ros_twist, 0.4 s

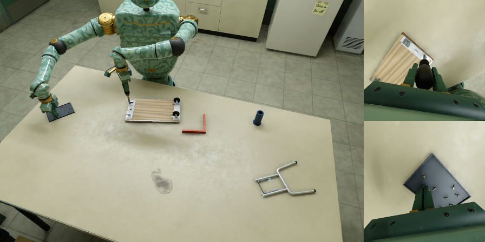R 538 -522 775, 0 1 -100, -100 -2 0, 2. L 437 -105 916, 1 0 -100, -87 -49 -1, 34. Base. Camera 1477 246 1854, -65 -2 -76, -4 100 1

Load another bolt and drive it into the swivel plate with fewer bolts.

right_twist: {linear: {x: 0.001, y: -0.001, z: 0.020}, angular: {x: 0.00, y: 0.00, z: 0.00}}
right_gripper: {position: 0.004}
left_twist: {linear: {x: 0.002, y: 0.000, z: -0.004}, angular: {x: 0.00, y: 0.00, z: 0.00}}
left_gripper: {position: 0.024}
cmd_vel: {linear: {x: 0.000, y: 0.000}, angular: {z: 0.000}}
